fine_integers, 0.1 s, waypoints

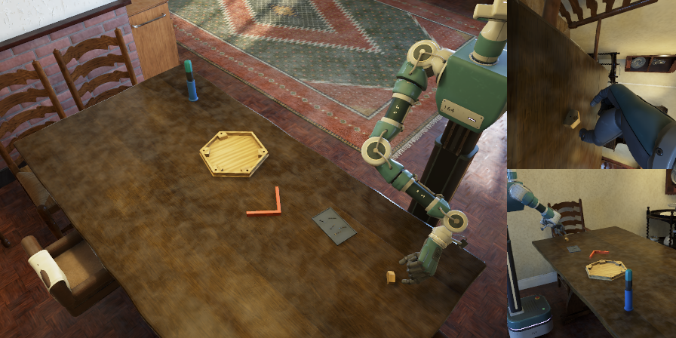R 473 156 827, 45 -54 -71, 76 64 0, 34, tips 15 13 124, 15 80 126, 7 44 74, -10 40 66, -21 39 60. Base. Camera 1261 322 2011, -46 -52 -72, -73 68 -2
47296,15607,82682,10114,21756,-4164,3377,1505,1347,12425,1510,8050,12554,654,4399,7390,-998,4019,6596,-2147,3910,5960,0,0,0

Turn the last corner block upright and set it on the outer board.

47546,15182,81543,10112,21754,-4166,3358,1557,1402,12423,1506,8067,12555,656,4400,7401,-1001,4081,6585,-2140,3911,5968,-3,-1,-1
